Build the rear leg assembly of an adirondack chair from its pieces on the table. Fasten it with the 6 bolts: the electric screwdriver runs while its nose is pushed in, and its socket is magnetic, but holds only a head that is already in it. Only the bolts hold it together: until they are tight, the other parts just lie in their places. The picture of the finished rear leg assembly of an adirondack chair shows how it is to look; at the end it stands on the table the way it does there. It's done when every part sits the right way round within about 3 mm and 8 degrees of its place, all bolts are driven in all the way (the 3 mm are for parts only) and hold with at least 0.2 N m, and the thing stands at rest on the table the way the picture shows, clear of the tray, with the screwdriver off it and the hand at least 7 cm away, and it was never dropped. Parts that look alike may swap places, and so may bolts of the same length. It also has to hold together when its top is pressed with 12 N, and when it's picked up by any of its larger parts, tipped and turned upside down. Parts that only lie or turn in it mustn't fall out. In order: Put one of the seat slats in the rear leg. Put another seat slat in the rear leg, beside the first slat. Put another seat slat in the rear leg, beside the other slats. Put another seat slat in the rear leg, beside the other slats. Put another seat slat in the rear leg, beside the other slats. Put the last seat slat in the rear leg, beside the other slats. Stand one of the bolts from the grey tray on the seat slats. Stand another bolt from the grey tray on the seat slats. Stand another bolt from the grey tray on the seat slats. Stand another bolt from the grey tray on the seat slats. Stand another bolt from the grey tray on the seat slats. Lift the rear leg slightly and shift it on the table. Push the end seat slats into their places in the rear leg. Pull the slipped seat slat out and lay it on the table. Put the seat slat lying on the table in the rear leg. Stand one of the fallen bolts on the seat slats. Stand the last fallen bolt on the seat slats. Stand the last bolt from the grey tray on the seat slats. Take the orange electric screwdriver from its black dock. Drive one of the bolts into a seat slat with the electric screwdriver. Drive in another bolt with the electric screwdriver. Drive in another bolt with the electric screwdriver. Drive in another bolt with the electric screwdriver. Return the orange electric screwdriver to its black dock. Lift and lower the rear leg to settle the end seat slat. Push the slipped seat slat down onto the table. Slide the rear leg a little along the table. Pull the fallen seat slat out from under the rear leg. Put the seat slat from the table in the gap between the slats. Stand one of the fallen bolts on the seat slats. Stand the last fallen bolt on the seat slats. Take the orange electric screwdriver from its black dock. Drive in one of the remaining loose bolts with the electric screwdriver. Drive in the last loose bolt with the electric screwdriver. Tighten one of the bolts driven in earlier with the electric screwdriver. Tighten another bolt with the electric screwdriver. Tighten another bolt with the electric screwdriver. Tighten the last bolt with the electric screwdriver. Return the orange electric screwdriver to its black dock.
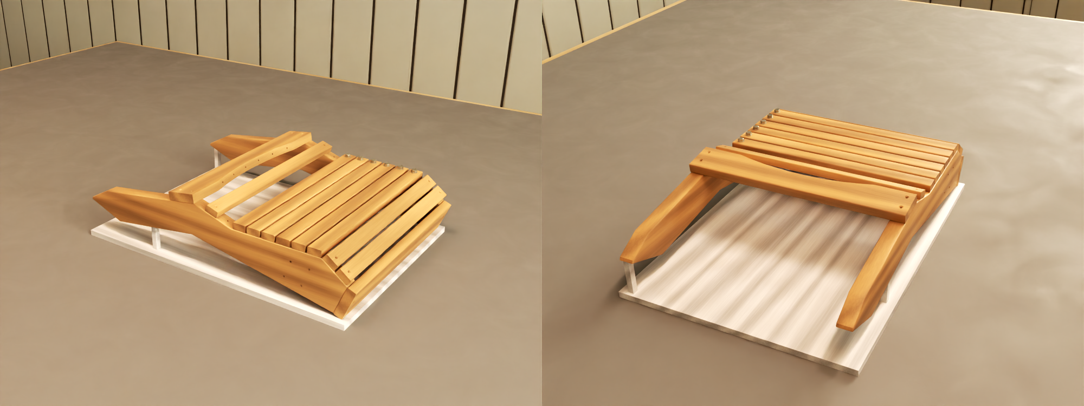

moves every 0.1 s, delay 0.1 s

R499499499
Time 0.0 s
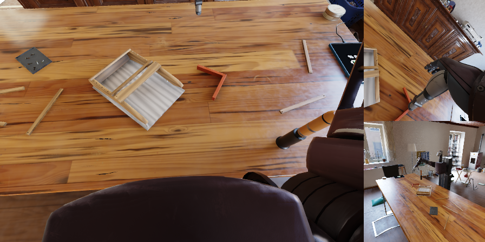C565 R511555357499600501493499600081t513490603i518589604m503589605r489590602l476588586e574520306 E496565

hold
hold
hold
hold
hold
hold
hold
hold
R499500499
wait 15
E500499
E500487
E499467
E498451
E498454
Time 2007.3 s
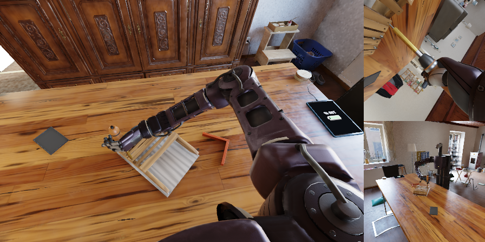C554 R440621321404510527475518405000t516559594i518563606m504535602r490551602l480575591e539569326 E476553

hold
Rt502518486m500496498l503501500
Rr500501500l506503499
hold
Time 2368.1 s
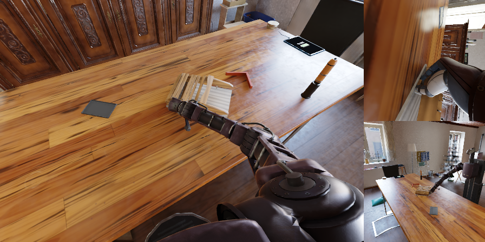C554 R498651383521571567404501529007t513525604i513552605m505537563r492534556l482533550e558603305 E476553

Rr500500497
Rt500504499m500500497l501500498
Rm500500497r500500498l501500498
Ri500498500r500500498
Rm500500498r500500498
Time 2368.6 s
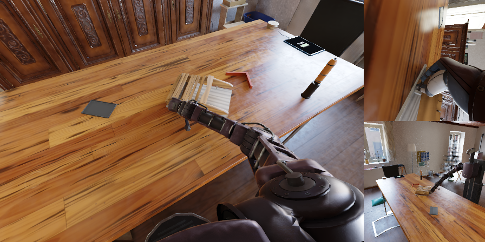C554 R498651383521571567404501529002t513529604i513549604m505537558r492534553l483533547e558603305 E476553

Ri500498500m500500498r500500498l500501499
Ri500498500r499501498
Rt500502500
Ri500498500l499501499
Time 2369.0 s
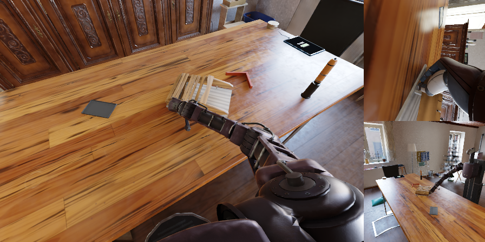C554 R498651382521571567404501529000t513531603i514547604m505537556r492534550l483533546e558603305 E476553

Rt500502500
Rt500502500i500498500
Ri500498499
R499499498t500503499i500497499
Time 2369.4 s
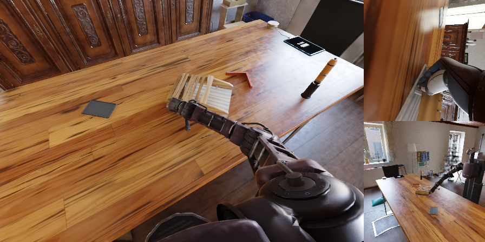C554 R498651382521571567404501529000t513532603i514545604m505537556r491535549l482534545e558603305 E476553

hold
R499499497
R499499497
R498499496
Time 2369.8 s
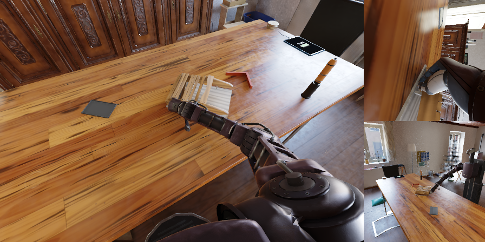C554 R498651382521571567404501529000t512532603i514545604m505537556r491535549l482534545e558603304 E476553

R498499496
R498499495
R498499494
R498500493
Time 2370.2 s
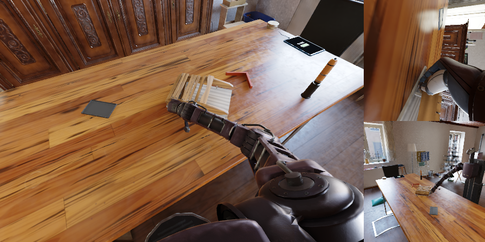C554 R497651380521571567404501529000t512532603i514545604m505537556r491535549l482534545e558604304 E476553

R498500493
R498499493
R498499494
R498499494
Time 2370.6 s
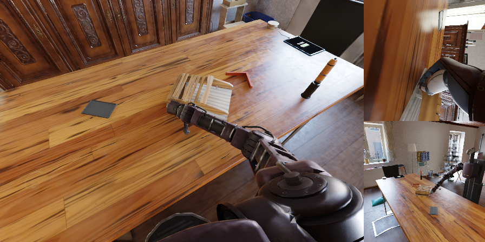C554 R497651378521571567404501529000t512533603i514545604m505537556r491535549l482534545e559605303 E476553

R498500493
R498500493
R498500495
R498499496
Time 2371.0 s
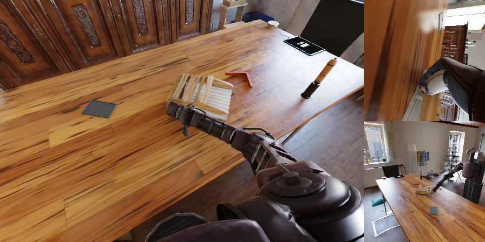C554 R496651376521571567404501529000t512533603i514545604m505537556r491535549l482534545e559606302 E476553

hold
hold
hold
hold
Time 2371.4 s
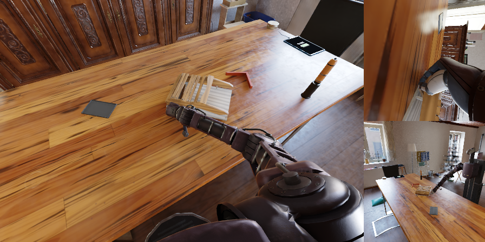C554 R496651375521571567404501529000t512533603i514544604m505537556r491535549l482534545e560606301 E476553

hold
hold
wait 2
Rt500496502i499505502m500500505r500499505l500499504
hold
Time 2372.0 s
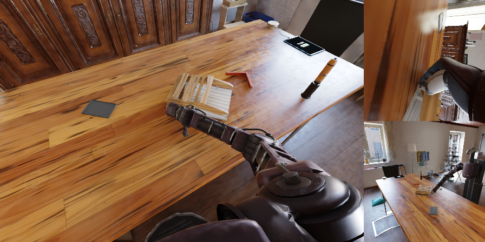C554 R496651375521571567404501529000t513534603i514543604m505537556r491535549l482534545e560606301 E476553

Rm500500505l500499504
Rm500500503r500500503l500499503
hold
hold
hold
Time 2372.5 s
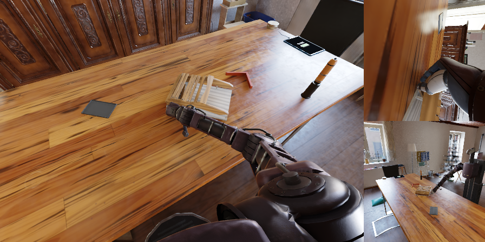C554 R496651375521571567404501529000t512530605i513548606m505536562r491534556l482532550e560606301 E476553

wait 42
Rt500492500i499508500
R499499498
hold
R499500498
hold
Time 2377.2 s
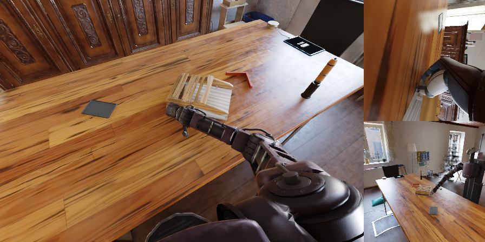C554 R496650375521571567404501529011t512522605i512556606m505536562r491534556l482532550e560606301 E476553

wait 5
R500500501
R500500502
R500500503
R500500504
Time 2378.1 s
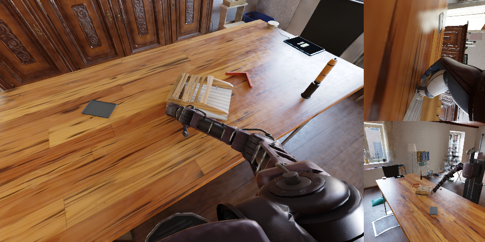C554 R496651375521571567404501529012t512522605i512556606m505536562r491534556l482532550e559606301 E476553

R501501505
R502501505
R501500505
R501500504
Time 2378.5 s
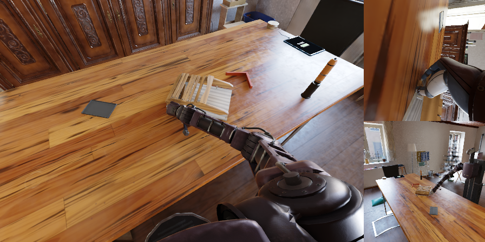C554 R496651377521571567404501529012t512522605i512556606m505536562r491534556l482532550e559605302 E476553

R500500503
R500499502
hold
hold
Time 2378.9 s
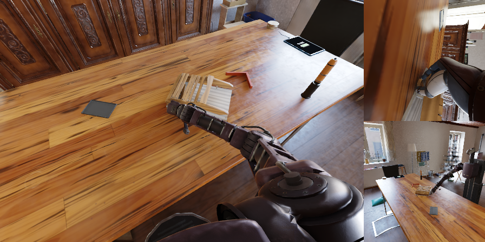C554 R497652379521571567404501529012t512522605i512556606m505536562r491534556l482532550e558605303 E476553

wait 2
Rt500503499i500496499
Rt500508498i501492498m500500499r500500498l501501499
Rt501509498i502491498m500500497l501500498
Rt501508498i501493498r500500497l501500498
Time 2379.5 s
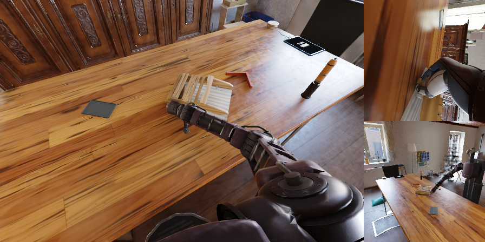C554 R497651379521571567404501529006t512526604i513551605m505536562r491534555l482533550e558605303 E476553

Rm500500497l500500498
Ri500495499m500500497r500500498l500500498
Rt500504499r500500498
Rm500500497r500500498l500500498
